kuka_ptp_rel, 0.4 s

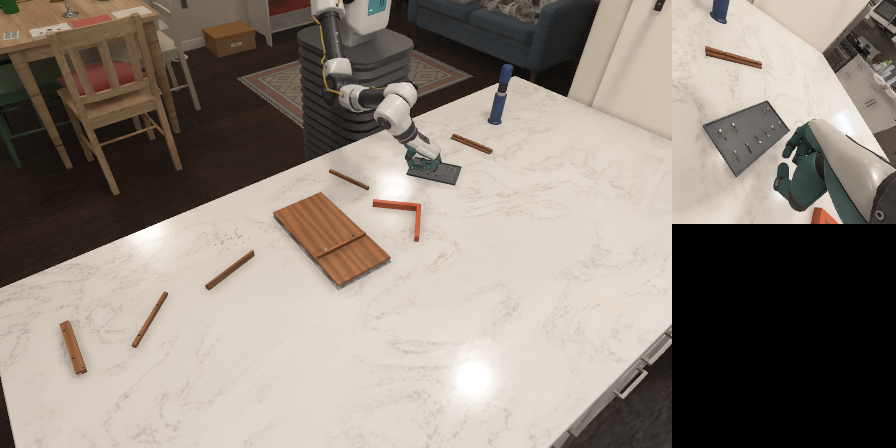R joints 41 21 79 48 -90 -47, 591 -295 44, 0 0 -100, 65 76 0, 0, tips 17 36 106, 18 58 108, 7 43 74, -10 40 66, -21 39 60. Torso joints 276. Base. Camera 1263 -1196 832, -57 48 -67, 66 76 -1

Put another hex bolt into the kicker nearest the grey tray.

PTP_REL {A1 -0.15, A2 0.18, A3 0.23, A4 0.23, A5 0.01, A6 0.07}
GRIP(0.0)
SET_base({forward 25.3, left 62.1, turn_left -3.93})
